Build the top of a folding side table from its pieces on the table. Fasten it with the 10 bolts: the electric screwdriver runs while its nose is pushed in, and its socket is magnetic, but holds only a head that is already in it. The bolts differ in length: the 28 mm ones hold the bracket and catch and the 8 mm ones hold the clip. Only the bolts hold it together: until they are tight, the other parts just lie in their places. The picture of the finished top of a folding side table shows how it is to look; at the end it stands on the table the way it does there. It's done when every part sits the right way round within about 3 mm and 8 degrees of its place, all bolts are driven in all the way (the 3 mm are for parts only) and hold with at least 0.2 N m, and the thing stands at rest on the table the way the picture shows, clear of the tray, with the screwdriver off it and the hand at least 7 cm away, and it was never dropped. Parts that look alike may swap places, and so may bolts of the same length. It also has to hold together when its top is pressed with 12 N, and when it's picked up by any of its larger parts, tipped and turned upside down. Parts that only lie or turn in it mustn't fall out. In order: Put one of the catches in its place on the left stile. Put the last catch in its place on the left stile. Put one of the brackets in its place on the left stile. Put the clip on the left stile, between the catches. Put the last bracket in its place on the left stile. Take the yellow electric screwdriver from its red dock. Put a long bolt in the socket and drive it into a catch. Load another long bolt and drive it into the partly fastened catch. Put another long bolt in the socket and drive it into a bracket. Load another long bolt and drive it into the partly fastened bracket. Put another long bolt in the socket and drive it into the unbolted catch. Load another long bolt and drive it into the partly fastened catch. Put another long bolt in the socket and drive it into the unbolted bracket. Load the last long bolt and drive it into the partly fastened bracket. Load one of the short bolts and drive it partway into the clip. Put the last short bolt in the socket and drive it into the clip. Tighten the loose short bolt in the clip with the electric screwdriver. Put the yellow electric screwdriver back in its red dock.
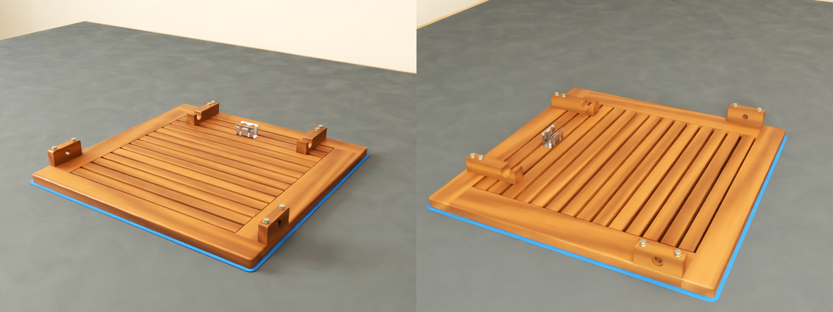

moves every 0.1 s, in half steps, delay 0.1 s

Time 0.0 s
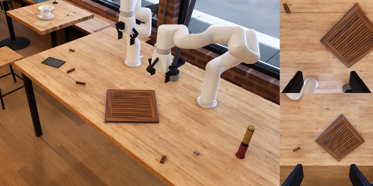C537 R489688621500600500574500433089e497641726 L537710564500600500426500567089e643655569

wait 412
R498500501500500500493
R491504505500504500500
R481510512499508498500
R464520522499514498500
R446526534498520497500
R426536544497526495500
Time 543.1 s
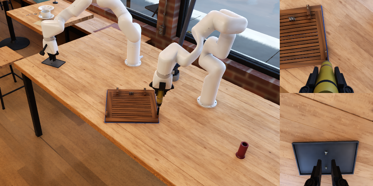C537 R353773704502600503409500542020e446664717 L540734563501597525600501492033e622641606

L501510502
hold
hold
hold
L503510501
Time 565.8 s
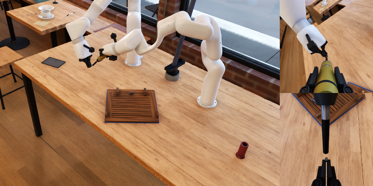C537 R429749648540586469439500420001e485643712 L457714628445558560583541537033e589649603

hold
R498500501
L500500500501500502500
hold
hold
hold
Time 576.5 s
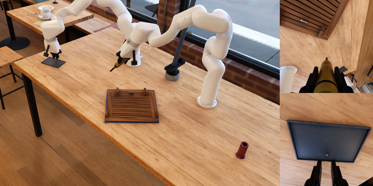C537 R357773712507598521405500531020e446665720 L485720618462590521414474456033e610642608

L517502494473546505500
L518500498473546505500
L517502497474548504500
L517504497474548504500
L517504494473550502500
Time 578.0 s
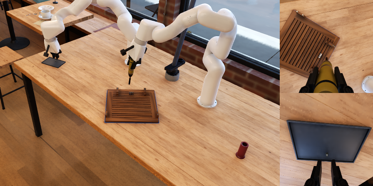C537 R357773712507598521405500531020e446665720 L498724614473596498452488587033e618641610

L514510496482542494500
L509526499488530496500
L505540497493518497500
L503540498496508498500
L502526499
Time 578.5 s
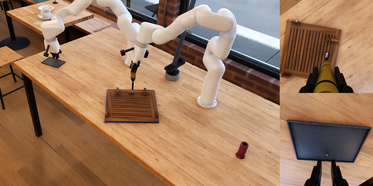C537 R357773712507598521405500531020e446665720 L501730614476597494478501598033e617641610

L500512500
hold
hold
hold
hold
hold
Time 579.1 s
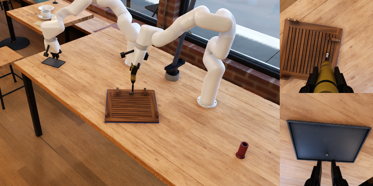C537 R357773712507598521405500531020e446665720 L501733614476597494478501598033e616641610

hold
hold
hold
hold
hold
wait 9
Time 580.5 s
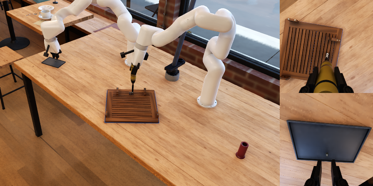C537 R357773712507598521405500531020e446665720 L501733614476597494478501598033e616641610

hold
hold
hold
hold
hold
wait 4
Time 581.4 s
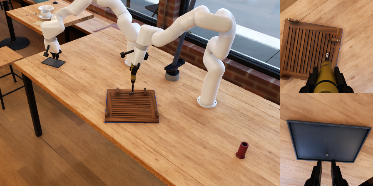C537 R357773712507598521405500531020e446665720 L501733614476597494478501598033e616641610

hold
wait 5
L498504501
L498510501
L499514503
L500512500
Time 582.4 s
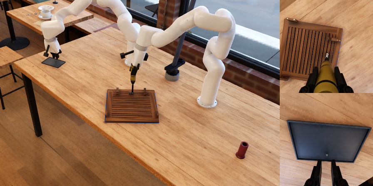C537 R357773712507598521405500531020e446665720 L501735614476597494478501598033e615641609

L500510500
L502510499
L500508500
L500506500
hold
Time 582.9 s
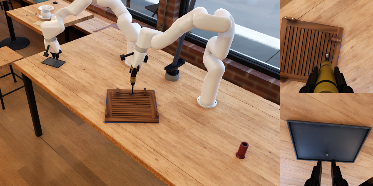C537 R357773712507598521405500531020e446665720 L501738614476597494478501598033e614641609

hold
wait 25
R500500500500500500489
R501504502502500499500 L500500500
R499510503 L502502499
R500514504502500499500 L502504499
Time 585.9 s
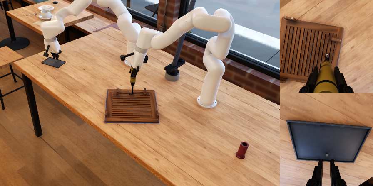C537 R357773712507597521405500531010e446665720 L501738614476597494478501598033e613641609

R499514506 L502504499
R499510503
R502512503
hold
R499506503
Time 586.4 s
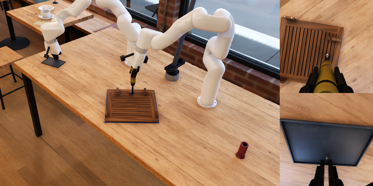C537 R357776713507597522405500531008e444666720 L501738614476597494478501598033e613641609

hold
R500504500
R497502499
R499504498
hold
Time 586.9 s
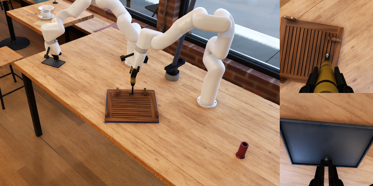C537 R357777713507597522405500531008e444667720 L501738614476597494478501598033e613641609

R500502500500500500495
hold
hold
R500496500 L500502500
hold
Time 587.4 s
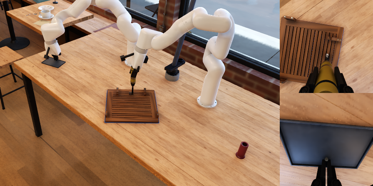C537 R357777713507597522405500531002e444667720 L501738614476597494478501598033e613641609

R500502500
hold
hold
hold
hold
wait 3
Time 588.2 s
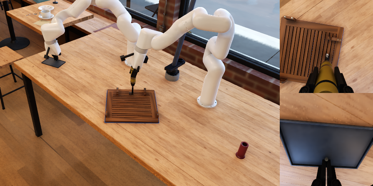C537 R357777713507597522405500531002e444667720 L501738614476597494478501598033e613641609

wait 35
R500496500 L500504500
R500484500 L500506500
R502462496500498500500 L500508500
R505438492499496498500 L500510500
R522430479495488496500 L503510501
R544434461490480492500 L503510501
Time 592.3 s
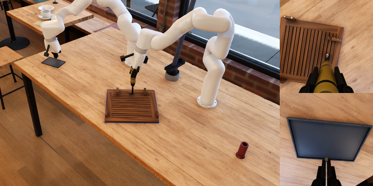C537 R357770712507597522405500530002e447664719 L501739614476597494478501598033e613641609

R564442439485470488500
R573456431484466486500
R579464430483462487500
R579462430481462488500
R577464431481464488500
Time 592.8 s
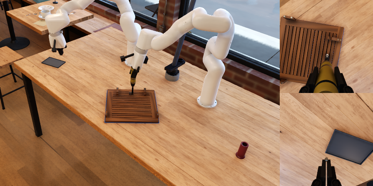C537 R373757698511599513401511503002e460653719 L501739614476597493478501598033e613641609

R581468429481462488500 L501510502
R581474429480462491500
R578476428479464492500
R580484427479464492500 L500504500
R581490426480462494500 L500498500
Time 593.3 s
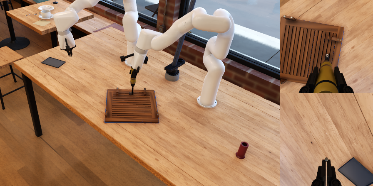C537 R393749680517599501407516468002e474645716 L501739614476597493478501598033e613641609

R580496424478462495500 L500492500
R582500423476462496500 L501490502
R580504427477464498500 L501486502
R578504428478466499500 L498480501
R571504432480468498500 L498474501
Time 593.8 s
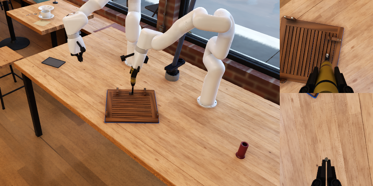C537 R414748661522597488423510437002e486642713 L501739614475597493478501598033e614641609

R558504445483474499500 L498474501
R541502460486482500500 L498482501
R529500475491488501500
R518500487496494500500
L500498500
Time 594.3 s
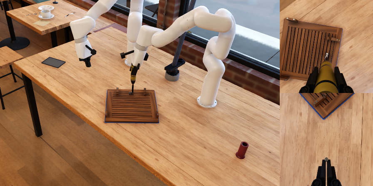C537 R428748648526595481439501421002e493641711 L501734614476597494478501598033e615641609

hold
hold
hold
hold
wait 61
L500492500
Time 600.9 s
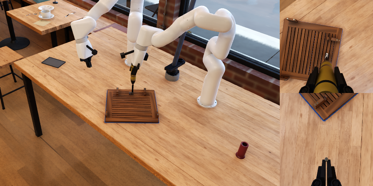C537 R429748648526595480439500421002e493641711 L501734614476597494478501598033e615641609

L500482500
L497468499503496501500
L494460499508484502500
L490460499512470504500
L487472501517458504500
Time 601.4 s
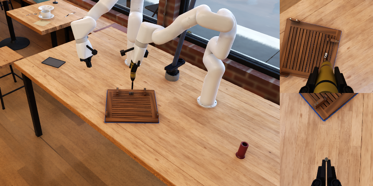C537 R429748648526595480439500421002e493641711 L500728614475597495471497596033e617641610

L484484505521452503500
L483492506524450504500
L482490504524450504500
L482490504525450503500
L480488503525448503500
